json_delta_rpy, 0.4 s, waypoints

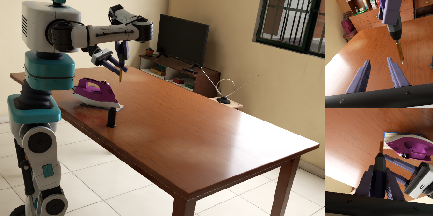R 433 121 318, 33 34 -88, -72 69 0, 29. L 457 176 223, 62 -68 -39, -78 -59 -20, 45. Base. Camera -276 -1712 726, 44 84 -32, 89 -43 12

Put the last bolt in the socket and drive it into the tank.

{"right": {"position": {"x": 4.4, "y": 21.8, "z": -13.2}, "rotation": {"roll": 0.1, "pitch": 0.0, "yaw": 0.1}, "grip": 0.15}, "left": {"position": {"x": 12.4, "y": 23.7, "z": 7.5}, "rotation": {"roll": 5.2, "pitch": 3.1, "yaw": -1.7}, "grip": 0.32}}
